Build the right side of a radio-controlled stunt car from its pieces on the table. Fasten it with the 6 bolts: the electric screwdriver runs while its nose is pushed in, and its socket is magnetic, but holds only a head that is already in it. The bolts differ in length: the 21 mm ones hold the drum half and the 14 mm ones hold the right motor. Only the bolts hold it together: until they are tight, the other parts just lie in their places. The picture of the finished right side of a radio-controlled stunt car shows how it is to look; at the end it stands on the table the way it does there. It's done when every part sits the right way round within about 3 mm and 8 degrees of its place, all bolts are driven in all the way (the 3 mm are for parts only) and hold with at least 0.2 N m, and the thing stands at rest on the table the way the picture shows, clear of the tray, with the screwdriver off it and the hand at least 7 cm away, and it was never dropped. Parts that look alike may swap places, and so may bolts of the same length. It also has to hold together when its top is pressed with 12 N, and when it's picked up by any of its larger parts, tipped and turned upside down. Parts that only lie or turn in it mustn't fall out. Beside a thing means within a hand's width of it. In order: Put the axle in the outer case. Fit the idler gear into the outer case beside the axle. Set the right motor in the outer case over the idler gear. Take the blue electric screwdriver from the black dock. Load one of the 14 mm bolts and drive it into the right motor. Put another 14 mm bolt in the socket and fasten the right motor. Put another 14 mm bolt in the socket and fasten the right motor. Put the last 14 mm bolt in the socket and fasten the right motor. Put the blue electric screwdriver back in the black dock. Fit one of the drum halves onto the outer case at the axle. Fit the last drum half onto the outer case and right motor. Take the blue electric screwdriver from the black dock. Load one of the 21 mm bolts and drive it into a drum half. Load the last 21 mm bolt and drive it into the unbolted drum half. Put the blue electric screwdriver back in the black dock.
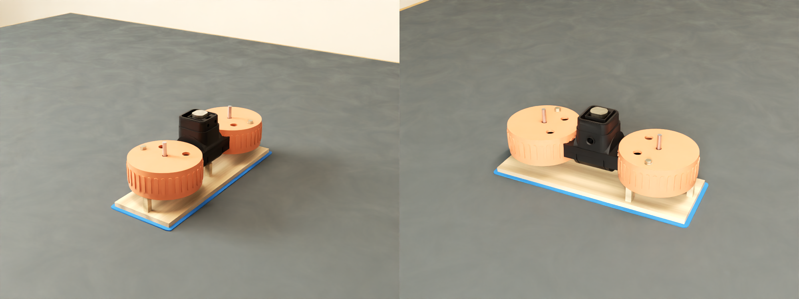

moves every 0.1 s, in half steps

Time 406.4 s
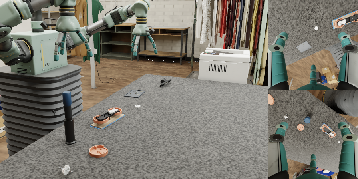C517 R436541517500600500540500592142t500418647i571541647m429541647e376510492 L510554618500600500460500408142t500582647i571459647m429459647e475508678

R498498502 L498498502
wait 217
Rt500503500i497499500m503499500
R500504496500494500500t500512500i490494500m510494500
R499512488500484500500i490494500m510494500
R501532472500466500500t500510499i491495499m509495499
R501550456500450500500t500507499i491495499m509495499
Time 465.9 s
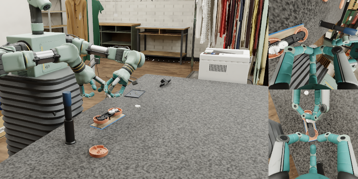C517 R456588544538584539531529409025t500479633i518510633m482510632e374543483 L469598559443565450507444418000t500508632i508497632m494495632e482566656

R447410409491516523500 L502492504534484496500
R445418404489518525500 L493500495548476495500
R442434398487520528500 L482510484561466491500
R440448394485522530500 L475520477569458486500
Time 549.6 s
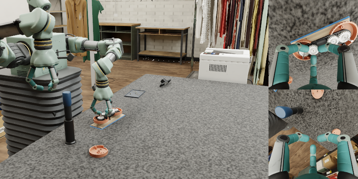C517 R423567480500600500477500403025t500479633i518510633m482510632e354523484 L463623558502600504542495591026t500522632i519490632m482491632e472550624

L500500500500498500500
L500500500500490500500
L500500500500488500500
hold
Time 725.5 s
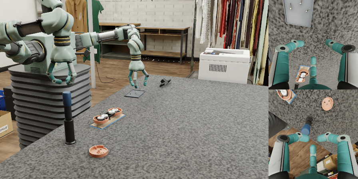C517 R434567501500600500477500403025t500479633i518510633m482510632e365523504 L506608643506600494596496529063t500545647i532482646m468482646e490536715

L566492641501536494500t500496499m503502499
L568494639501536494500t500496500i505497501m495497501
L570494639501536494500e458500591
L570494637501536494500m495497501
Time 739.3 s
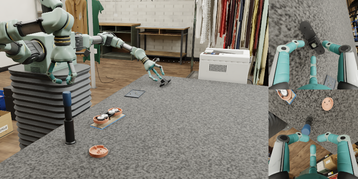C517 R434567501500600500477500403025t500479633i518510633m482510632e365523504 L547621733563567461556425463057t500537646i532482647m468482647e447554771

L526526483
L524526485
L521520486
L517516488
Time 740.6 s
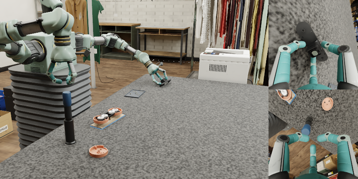C517 R434567501500600500477500403025t500479633i518510633m482510632e365523504 L553627729563567461556426463049t500533646i528484647m472484647e454556767

Lt500496500i495503500m505503500
Lt500496500m505503500
Lt500496501i495503500m505503500
Lt500496501i495503500m505503500
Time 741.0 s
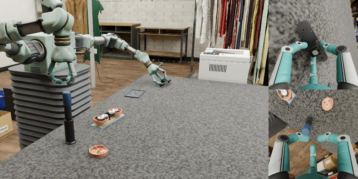C517 R434567501500600500477500403025t500479633i518510633m482510632e365523504 L553627729563567461556426463039t500529647i523487647m477487647e454556767

Lt500501500i495503500m501500500
Lt500497499i498501499m503502499
Lt500494498i494503497m507504497
Lt500490497i491505495m512507495
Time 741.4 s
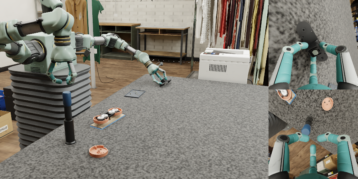C517 R434567501500600500477500403025t500479633i518510633m482510632e365523504 L553627729563567461556426463037t500528647i521487647m477487647e454556767

Li490506496
Li491506496
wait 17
Lm511507495
hold
hold
hold
hold
hold
hold
hold
hold
Lm510507495
hold
hold
Lm510507496
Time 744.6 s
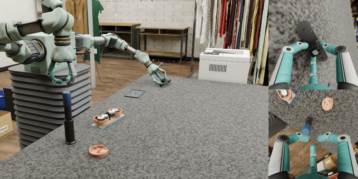C517 R434567501500600500477500403025t500479633i518510633m482510632e365523504 L553627729563567461556426463036t500528647i521488646m478488647e454556767

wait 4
L498492498
L498482498
L498468500
L498450498
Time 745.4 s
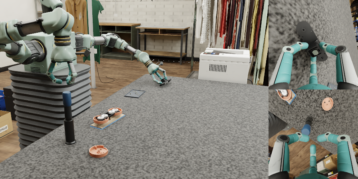C517 R434567501500600500477500403025t500479633i518510633m482510632e365523504 L553626729563567461556426463036t500528647i521488646m478488647e454556767

L493432493
L485426476500500502500
L475428457503500506500
L462442430505500509500
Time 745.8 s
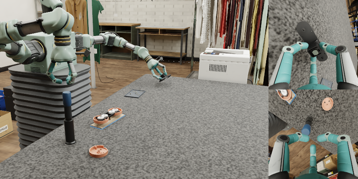C517 R434567501500600500477500403025t500479633i518510633m482510632e365523504 L552616727562568461557427463036t500528647i521488646m478488647e451554769

L449458405507500511500
L439470386510498513500e515482490
L433476375510498513500
L433478367510498513500
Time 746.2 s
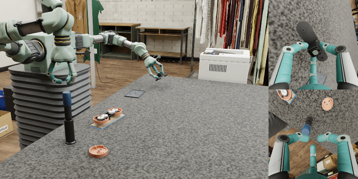C517 R434567501500600500477500403025t500479633i518510633m482510632e365523504 L545612713558573464561432460036t500528647i521488646m478488647e451552769

L430484365510500515500e552476462
Re506506501 L428486363510500515500
L429488367508500515500e570468444
Re506508503 L427490369508500517500
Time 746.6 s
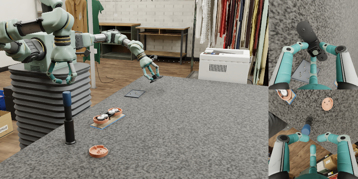C517 R434567501500600500477500403025t500479633i518510633m482510632e365523504 L533610690551580468567440457035t500528647i521488646m478488647e459549763

L427486371510500517500m510506496e580456423
L427488371510500517500
L427488369510500515500
L427488367510500515500e583454384
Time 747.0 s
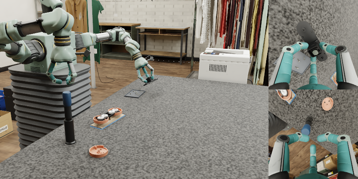C517 R434567501500600500477500403025t500479633i518510633m482510632e365523504 L524609673545585472572447455035t500528647i521488646m478488647e471543751

L424488366510500517500
L425486368510500517500
L427484367510500517500i491505497
L427484367510500515500
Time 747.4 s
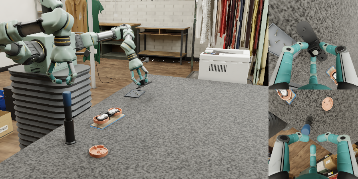C517 R434567501500600500477500403025t500479633i518510633m482510632e365524504 L511607650536590477576457452035t500528647i521488646m478488647e483537731

L429484367510500517500t500491497e551466343
L429486369510500517500i491505496
L431484371508500517500
L429484371508500517500
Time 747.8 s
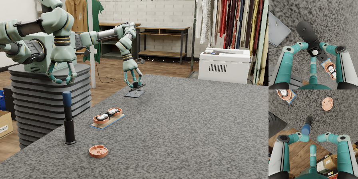C517 R434567501500600500477500403025t500479633i518510633m482510632e365523504 L501605629528594482580467450035t500528647i521488647m478488647e490532707

L429484369508500515500
L427482367510500515500
L427484367510500515500
L429484367508500515500
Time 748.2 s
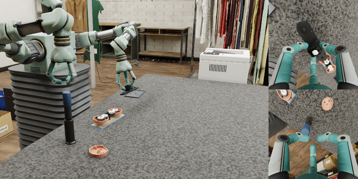C517 R434567501500600500477500403025t500479633i518510633m482510632e365523504 L490603609520597487582476449035t500528647i521488647m478488647e491530683

L429484371508500517500
L429486371508500517500
L429486369508500517500
L429490371508500515500
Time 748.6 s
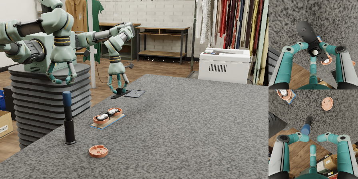C517 R434567501500600500477500403025t500479633i518510633m482510632e365523504 L479602588511599492584486448035t500528647i521488647m478488647e486530661

L429492373508500515500
L435502389508500513500
L447516407505500511500
L463530436
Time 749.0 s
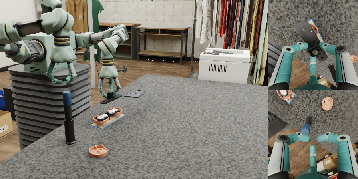C517 R433567500500600500477500403025t500479633i518510633m482510632e365523504 L469602570504600497585495448035t500528647i521488646m478488647e477533641

L480540462502500504500
L490540483500500502500
L495534494
L496522500
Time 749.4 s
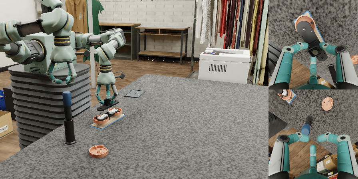C517 R434567501500600500477500403025t500479633i518510633m482510632e365523504 L467608565502600498585498448035t500528647i521488646m478488647e474538635

L496512502
hold
hold
hold
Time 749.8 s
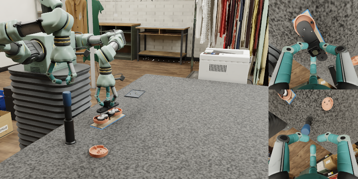C517 R434567501500600500477500403025t500479633i518510633m482510632e365523504 L466610565502600498585497447035t500528647i521488646m478488647e474539635

hold
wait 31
L500498502505500506500
L504498502510498513500
L506500501512498519500
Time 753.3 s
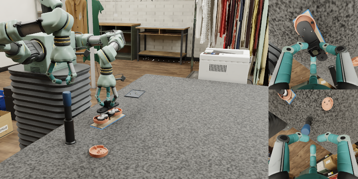C517 R434567501500600500477500403025t500479633i518510633m482510632e365523504 L467610565498600501585502448035t500528647i521488646m478488647e473539634

L506502499512498521500
L506504501513498523500
L506504501513500523500
L504504502510500517500
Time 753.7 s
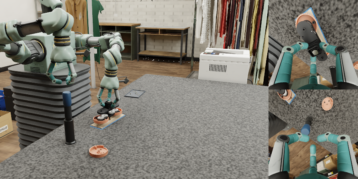C517 R434567501500600500477500403025t500479633i518510633m482510632e365523504 L468611564486599508585516449035t500528647i521488646m478488647e471542631

L502502502
L498502502
L498502502
L498502502
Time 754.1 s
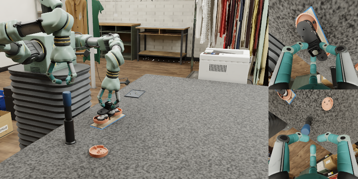C517 R434567501500600500477500403025t500479633i518510633m482510632e365523504 L468612564483598509584519449035t500528647i521488646m478488647e469544629

L498502502500500500500
L498500504
L497498506m511506496
hold
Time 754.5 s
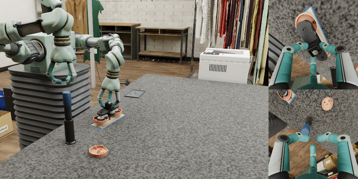C517 R434567501500600500477500403025t500479633i518510633m482510632e365523504 L468612564483598510584519449035t500528647i521488646m478488647e469544628

hold
L496498504m510506496
hold
Li492505497
L496498504
hold
L494498505
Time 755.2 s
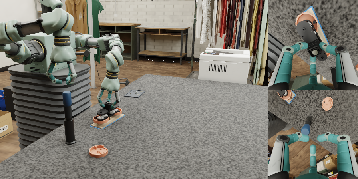C517 R434567501500600500477500403025t500479633i518510633m482510632e365523504 L467613565483598510584519449035t500528647i521488647m478487647e469544629

hold
hold
L496498504498500496500
L495498507495500491500
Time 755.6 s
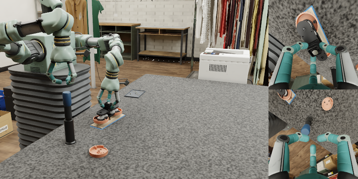C517 R434567501500600500477500403025t500479633i518510633m482510632e365523504 L467613565484598509584518449035t500528647i521488647m478487647e469544629

L495498507492500487500
L495498507490500485500
L495498507490500483500
L495498507488500483500
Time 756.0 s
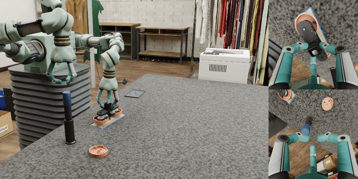C517 R434567501500600500477500403025t500479633i518510633m482510632e365523504 L467613565492600505585509449035t500528647i521488647m478487647e472542632

L495498507488500483500
L494498505488500485500
L496498504493500489500
hold
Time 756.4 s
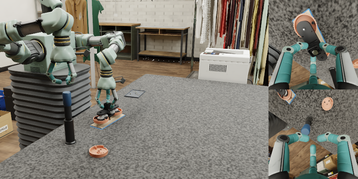C517 R434567501500600500477500403025t500479633i518510633m482510632e365523504 L466613565500600499586500448035t500527647i521487647m478487647e474541635

hold
hold
hold
Li491506496
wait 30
Lm509506496
hold
L498500504
L498502504m510506496
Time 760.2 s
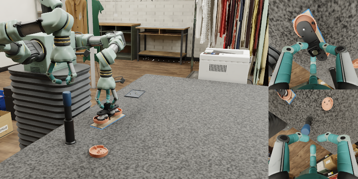C517 R434567501500600500477500403025t500479633i518510633m482510632e365523504 L466614565501600499586499448035t500527647i521487647m478487647e474541635

L498504502
L498506502
L498506502500498498500
L498508502
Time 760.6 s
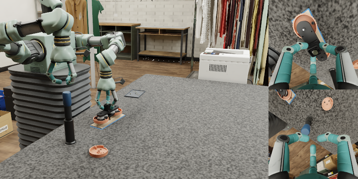C517 R434567501500600500477500403025t500479633i518510633m482510632e365523504 L466615565501600499586499449035t500527647i521487647m478487647e474542635

L498506504
L498506504i491505496m510507496
L498504502t500495498i494503497m507504497
Lt500499500i499501500m502501500
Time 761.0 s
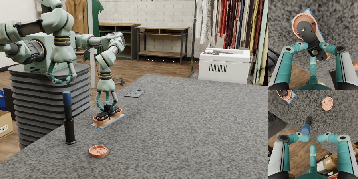C517 R434567501500600500477500403025t500479633i518510633m482510632e365523504 L466616565501600499586499449035t500527647i521487647m478487647e474543635

Lt500501500i501500500m499499500
Lt500502500i502499500m498499500
Lt500503500i503498500m497498500
Lt500505500i506497500m494497500
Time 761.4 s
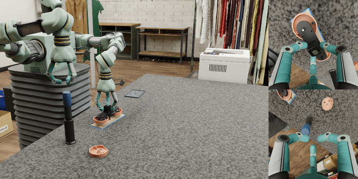C517 R434567501500600500477500403025t500479633i518510633m482510632e365523504 L466616565501600499586498449042t500530647i524486647m476486647e474543634

Lt500511500i511494500m489494500
Lt500509500
hold
hold
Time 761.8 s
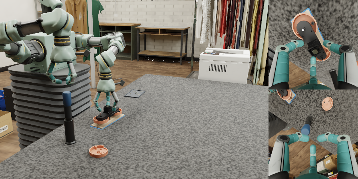C517 R434567501500600500477500403025t500479633i518510633m482510632e365523504 L466616565501600499586498449063t500540647i534480647m466480647e474543634

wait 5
L500496502
L504498502
L508498497502500500500
L511500495504502500500
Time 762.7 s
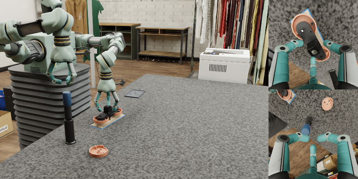C517 R434567501500600500477500403025t500479633i518510633m482510632e365523504 L467616565501600500586499449064t500540647i534480647m465480647e474543634

L515500490506502497500
L519500488506502497500
L519500486506502497500
L519498488
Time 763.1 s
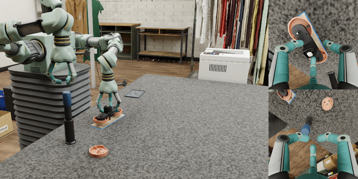C517 R434567501500600500477500403025t500479633i518510633m482510632e365523504 L470617562502600503585500448064t500540647i534480647m465480647e471543631

L513500492
L510500497502502498500
hold
hold
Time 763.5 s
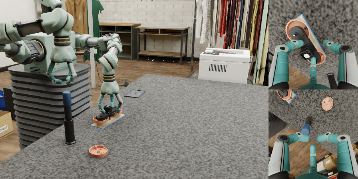C517 R434567501500600500477500403025t500479633i518510633m482510632e365523504 L472617562503600504585500448064t500540647i534480647m465480647e469544629

L498496502500500500500
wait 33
L498500504
L498506504502500500500
L498514504504500500500
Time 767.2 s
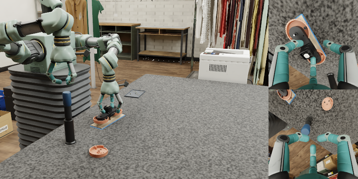C517 R434567501500600500477500403025t500479633i518510633m482510632e365523504 L472617561503600504585500448064t500540647i534480647m465480647e469544628

L498514504506500497500
L498510504
L500506504
L504504504
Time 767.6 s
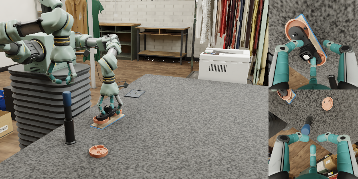C517 R433567501500600500477500403025t500479633i518510633m482510632e365523504 L471619561503600506585500448063t500540647i534480647m466480647e467545627

L504502502
L504500502
L502500504
L499500506
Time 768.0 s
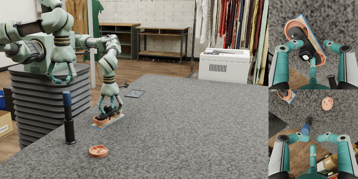C517 R434567501500600500477500403025t500479633i518510633m482510632e365523504 L472619561503600507585501447064t500540647i534480647m466479647e467545627

L495500509m499502500
L493500509
L493500509
hold
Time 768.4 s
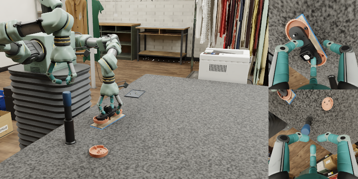C517 R434567501500600500477500403025t500479633i518510633m482510632e365523504 L471619562504600507585500448064t500540647i534480647m465481646e468545627

hold
L500500504m500499501
L502500502498500500500
L504498502496500502500
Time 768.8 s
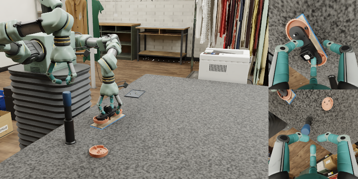C517 R434567501500600500477500403025t500479633i518510633m482510632e365523504 L471619562504600507585500448063t500540647i534480647m465481646e468545627

L502500502494500505500m501498501
L502500504494500505500
L498498504494500503500
L498498504494500503500m500500499
